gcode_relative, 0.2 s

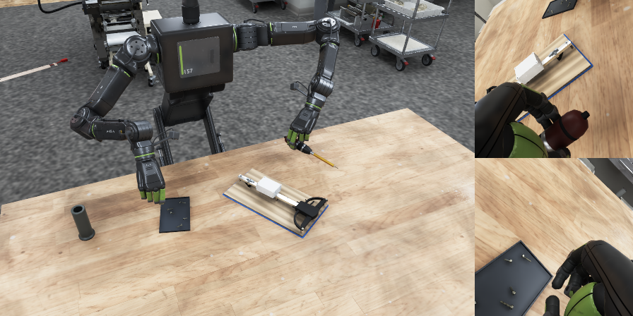R 534 -281 74, 0 0 -100, 100 0 0, 2, tips 17 35 106, 18 59 108, 7 43 74, -10 40 66, -21 39 59. L 440 255 88, -1 -1 -100, -49 87 0, 26, tips 15 -28 124, 23 -68 125, 6 -69 125, -10 -43 56, -22 -42 51. Base. Camera 1403 -379 907, -73 30 -62, 38 93 1

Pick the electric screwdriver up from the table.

T1 G91 G1 X0.0 Y0.0 Z0.0 A0.0 B0.0 C0.0 S1.8
T2 G91 G1 X0.0 Y0.0 Z0.0 A0.0 B0.0 C0.0 S11.4
T2 M100 (index) -0.3 -1.2 -0.2
